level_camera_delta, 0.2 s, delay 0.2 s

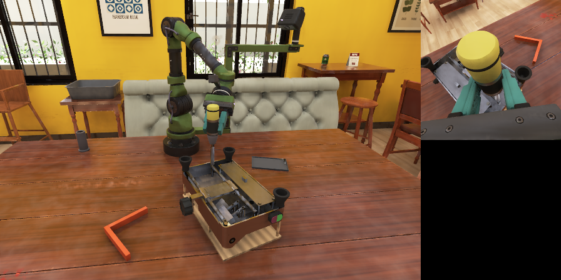R 11 297 732, -21 57 -79, -97 0 26, 37. Camera 535, 0 42 91, 100 -1 0

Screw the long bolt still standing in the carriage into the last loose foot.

R499496500499485501491
